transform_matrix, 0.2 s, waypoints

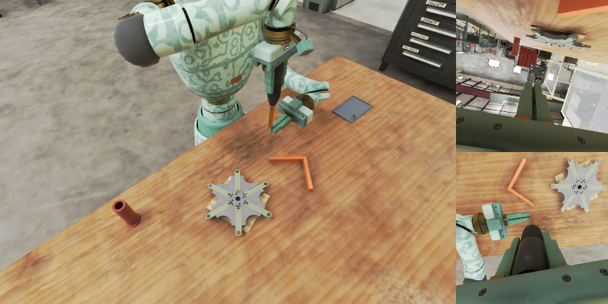R 462 -117 324, 3 0 -100, 10 -100 0, 35. L 462 -96 138, -1 -99 -17, 100 -1 0, 3. Base. Camera 806 -522 712, -51 34 -79, 63 77 -7
right matrix: 0.995 0.097 0.030 0.462 0.097 -0.995 0.003 -0.117 0.030 0.000 -1.000 0.324; gripper: 0.035
left matrix: -0.001 1.000 -0.006 0.462 0.171 -0.005 -0.985 -0.096 -0.985 -0.002 -0.171 0.138; gripper: 0.003
base: 0.000 0.000 0.000

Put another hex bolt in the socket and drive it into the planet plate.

right matrix: 0.995 0.097 0.030 0.462 0.097 -0.995 0.003 -0.117 0.031 0.000 -1.000 0.325; gripper: 0.025
left matrix: -0.001 1.000 -0.006 0.461 0.171 -0.005 -0.985 -0.103 -0.985 -0.002 -0.171 0.140; gripper: 0.000
